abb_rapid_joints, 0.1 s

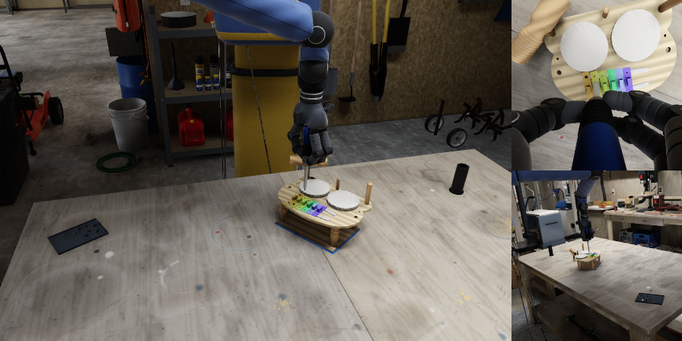R joints 89 7 -109 94 -71 -4 142, 696 124 227, 2 -1 -100, 82 57 2, 11, tips 0 -20 158, 15 15 159, -15 13 159. Torso joints 913. Base. Camera 1749 16 793, -87 -3 -50, -4 100 0
MoveAbsJ [88.5,7.4,-109.4,93.8,-70.9,-4.4,141.6], vmax, fine, tool0;
g_MoveTo 11.5;
Set_thumb [0.0,-19.9,158.0];
Set_index [15.2,15.1,158.9];
Set_middle [-15.2,13.1,158.7];
Set_torso [912.6];
Set_base [0.0,0.0,0.0];

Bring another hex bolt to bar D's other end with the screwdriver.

MoveAbsJ [87.9,7.7,-109.5,93.7,-70.6,-4.5,141.2], vmax, fine, tool0;
g_MoveTo 0.3;
Set_thumb [0.0,-4.6,149.3];
Set_index [15.2,-0.8,149.8];
Set_middle [-15.2,4.1,154.7];
